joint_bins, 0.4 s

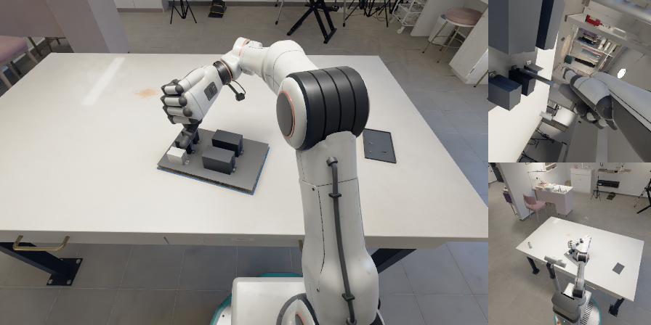R joints -14 33 79 21 130 115, 547 395 173, 5 95 -29, -100 5 -3, 0, tips 93 135 113, 30 46 97, 8 45 81, -16 45 74, -41 59 63. Torso joints 290. Base. Head 0 50. Camera 19 157 592, 64 0 -77, 0 -100 0

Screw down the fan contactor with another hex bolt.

130 116 124 118 140 130 0 128 128 128 128 128 128 128 128 128 128 128 128 128 128 128 128 128 128 128 128 128
